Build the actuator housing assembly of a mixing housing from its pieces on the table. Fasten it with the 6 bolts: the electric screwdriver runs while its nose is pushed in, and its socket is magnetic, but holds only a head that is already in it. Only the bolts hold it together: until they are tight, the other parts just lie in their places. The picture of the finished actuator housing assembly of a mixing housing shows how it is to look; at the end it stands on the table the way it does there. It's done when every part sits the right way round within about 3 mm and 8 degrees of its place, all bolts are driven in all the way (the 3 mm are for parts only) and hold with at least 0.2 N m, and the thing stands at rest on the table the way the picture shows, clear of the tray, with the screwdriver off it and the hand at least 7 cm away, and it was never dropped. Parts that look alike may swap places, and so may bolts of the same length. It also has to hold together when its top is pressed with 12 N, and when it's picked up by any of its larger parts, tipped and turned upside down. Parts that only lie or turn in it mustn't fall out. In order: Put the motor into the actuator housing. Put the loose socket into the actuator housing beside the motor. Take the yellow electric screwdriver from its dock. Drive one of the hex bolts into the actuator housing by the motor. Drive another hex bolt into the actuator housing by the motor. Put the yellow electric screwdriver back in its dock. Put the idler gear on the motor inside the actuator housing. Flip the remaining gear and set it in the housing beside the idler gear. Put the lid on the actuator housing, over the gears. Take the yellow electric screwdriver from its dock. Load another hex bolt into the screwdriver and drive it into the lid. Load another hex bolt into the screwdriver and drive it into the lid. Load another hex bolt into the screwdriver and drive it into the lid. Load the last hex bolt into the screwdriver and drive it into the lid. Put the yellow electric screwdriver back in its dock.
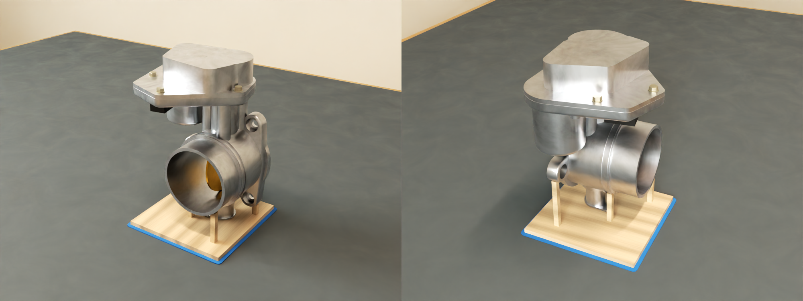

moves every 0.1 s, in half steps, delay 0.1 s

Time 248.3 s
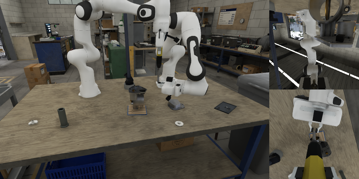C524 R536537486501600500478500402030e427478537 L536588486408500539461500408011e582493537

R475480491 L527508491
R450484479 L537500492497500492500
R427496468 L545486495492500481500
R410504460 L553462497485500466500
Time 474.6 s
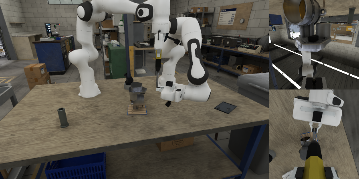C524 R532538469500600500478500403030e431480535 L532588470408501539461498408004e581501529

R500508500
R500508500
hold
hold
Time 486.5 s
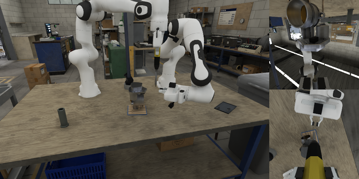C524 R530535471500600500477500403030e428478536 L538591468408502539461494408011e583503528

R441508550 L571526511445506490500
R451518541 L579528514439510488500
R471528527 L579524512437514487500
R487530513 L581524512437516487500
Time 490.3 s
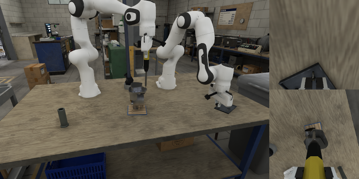C524 R517542483500600500478500403030e415473545 L643631487500600500485500599006e598491543

hold
hold
hold
hold
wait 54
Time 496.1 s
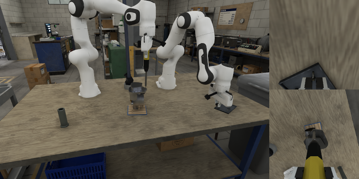C524 R517542483500600500478500403030e415473545 L643631487500600500485500599006e598491543

hold
hold
hold
hold
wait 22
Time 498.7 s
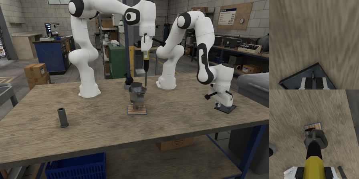C524 R517542483500600500478500403030e415473545 L643631487500600500485500599006e598491543

hold
hold
hold
hold
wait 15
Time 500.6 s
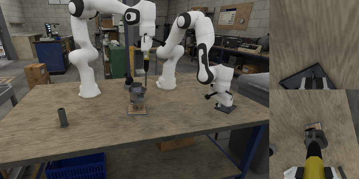C524 R517542483500600500478500403030e415473545 L643631487500600500485500599006e598491543

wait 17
R500500500 L500506500500498500500
R500502500 L500512498500496500500
R500504500 L500516498500494500500
R500504498 L500516498500492500500
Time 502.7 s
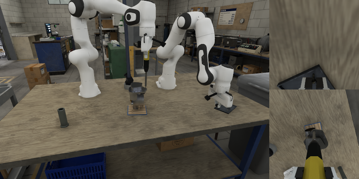C524 R517543483500600500478500403030e415473545 L643633487500600500482500598006e598493541

R500510498 L502514500500494500500
R498516500 L506508501
R498512502 L514500501
L518498502
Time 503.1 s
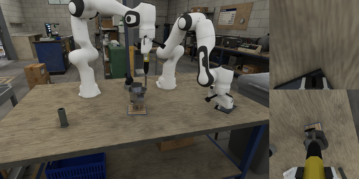C524 R516546483500600500477500403030e415474545 L645635487500600500480500598006e599494540

R500498500 L520500504
L518502504
L514500503
L508500503500498500504
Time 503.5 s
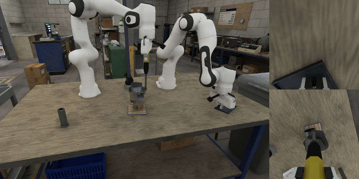C524 R516546483500600500477500403030e415474545 L648635488500600500480500598006e601495540

L502500500
L498502500500500500500
L496502500
L496502500
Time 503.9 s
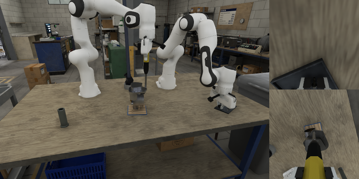C524 R516546483500600500477500403030e415474545 L648635488500600500479500598009e601495540

L498504500
L498504500
L500504500
hold
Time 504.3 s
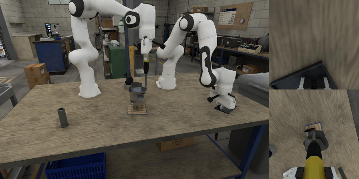C524 R516546483500600500477500403030e415474545 L648636488500600500479500598009e601495540

L502502500
L500500500500500500497
L500500500
L500500500500500500497
L500500500500500500497
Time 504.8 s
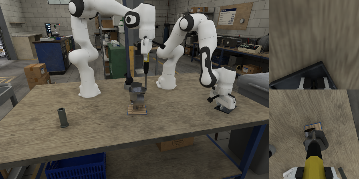C524 R516546483500600500477500403030e415474545 L648636488500600500479500598004e601496540

hold
hold
hold
hold
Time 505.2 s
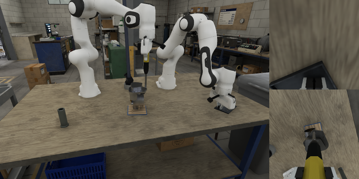C524 R516546483500600500477500403030e415474545 L648636488500600500479500598003e601496540

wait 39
R500500500 L500498500
R500502500 L500492500
R500506500 L496482500500498500500
R500510498 L486470499502492504500
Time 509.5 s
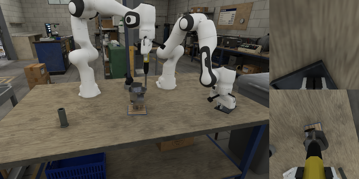C524 R516546483500600500478500403030e415474545 L648634488500600500479500598003e601494541

R500512498 L472464499505482509500
L454466499510468515500e468476517
R500510500 L434470499514456522500
L420468496518448524500
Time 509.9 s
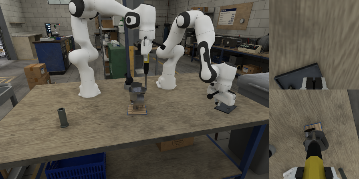C524 R517547482500600500477500403030e416474544 L638627488489599505458491590003e595489544

R498510500 L416468495522446524500
L414468495524446523500
L416470497526448523500
R500510500 L416470495530448521500
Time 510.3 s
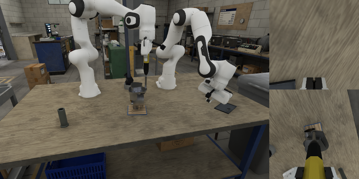C524 R516547482500600500478500403030e416474544 L623621487472595512432472567003e592487547

L416472495532450521500
L416470495534452520500
R498510500 L414470495536452518500
L414468495540454518500
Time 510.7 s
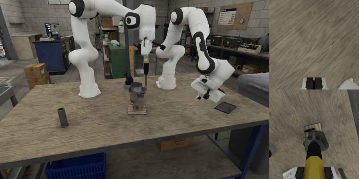C524 R517548482500600500478500403030e416474544 L603614486452585521418448523003e588485549

R498510500 L416468497542456518500
R500510500 L416468495545456517500
L416468495547458515500
R500510500 L416468497549462513500
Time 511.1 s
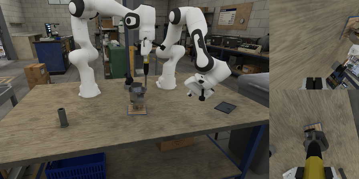C524 R517548482500600500478500403030e416474544 L585608486435571528424439477003e586485549

L414468497551464513500
R498510500 L414468495551466513500
R498510500 L418468496553468512500
L418466496555470512500
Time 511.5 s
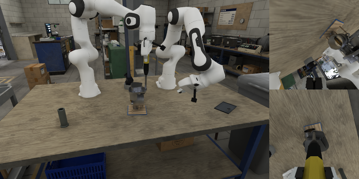C524 R516548482500600500478500403030e416474544 L567601485423554533439451438003e583485547

L416468497557474512500
L416470495559478510500
L420470496557480510500
L424470496551482509500e481510486
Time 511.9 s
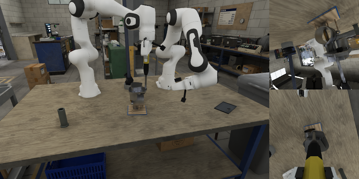C524 R516548482500600500478500403030e416474544 L550594485414534538455481413003e581487544

L432474501544486507500
L445476504528492505500
L463480506514496503500
L479486506
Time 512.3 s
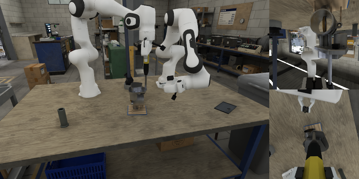C524 R516548482500600500479500402030e416474544 L538589486410523538461499408003e578487544

L490492503
hold
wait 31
R500506500
R500502500
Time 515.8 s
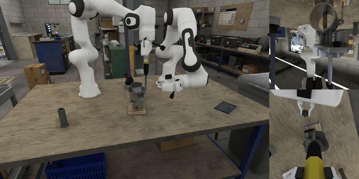C524 R516548482500600500478500403030e416474544 L536588486410523538461500408003e578486545

R500494500
R500486500
R500470500
R504450500
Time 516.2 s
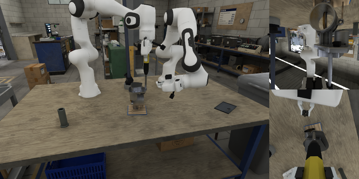C524 R516545482500600500478500403030e415474545 L536588486410522538461500408003e578486545

R520444504
R539448510
R561454516
R577462518
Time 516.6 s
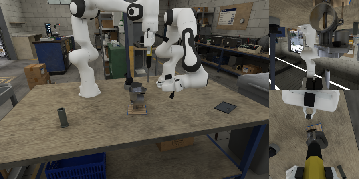C524 R524534484500600500477500403030e419475543 L536588486410523538461500408003e578486545

R573478516
R555494512
R530504505
R512508501
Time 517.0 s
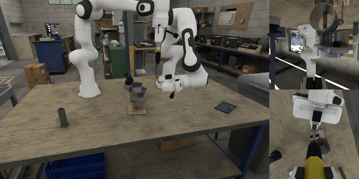C524 R536532487500600500478500403030e428478540 L536588486410523538461500408003e578486545

R502506498
hold
R500498500
hold
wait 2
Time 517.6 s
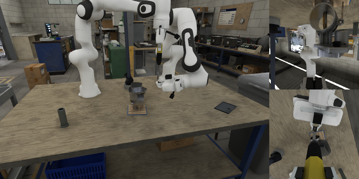C524 R536533487500600500478500403030e428478540 L536588486410522538461500408003e578486545

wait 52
L500500500500500500509
hold
hold
hold
L500500500500500500509
hold
L500500500500500500509
hold
hold
hold
hold
hold
hold
hold
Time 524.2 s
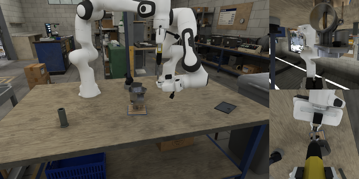C524 R536533487500600500478500403030e428478540 L536588486410522538461500408004e578486545

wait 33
R500500500
R502506498
R504514496
R502516496 L500498500
R500510496
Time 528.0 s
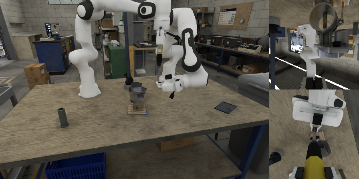C524 R537536486500600500478500403030e429478539 L536588486410522538461500408004e578486545

R500506498
R500506498 L500500500502500502500
R500506500 L498500502505500513509
R500506500 L498498502510500523500
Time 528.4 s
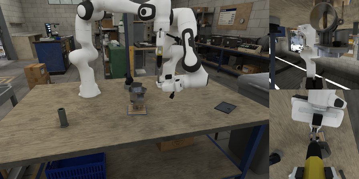C524 R537537486501600500478500403030e429478539 L536588486409519538461500408004e578487544

R500506500 L498498502511500527500
R500506500 L498496500511500527500
R500506500 L498496500508500519500
R500508500
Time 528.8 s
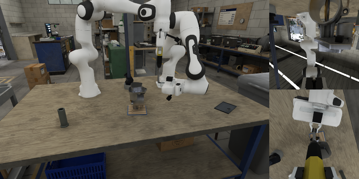C524 R537537486500600500478500403030e429478539 L536588486408500539461500408004e580493537

R500508498
R500510498
R500510500
hold
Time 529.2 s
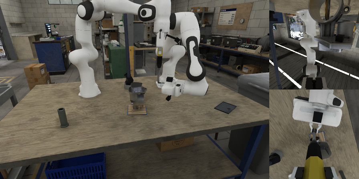C524 R537538486500600500478501403030e429478539 L536588486408500539461500408004e580493537

R500508500
hold
hold
hold
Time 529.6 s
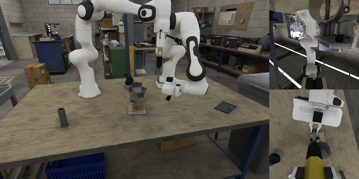C524 R537538486500600500478500403030e429478539 L536588486408500539461500408004e580493537

R500500500
R500496500
R500496500
hold
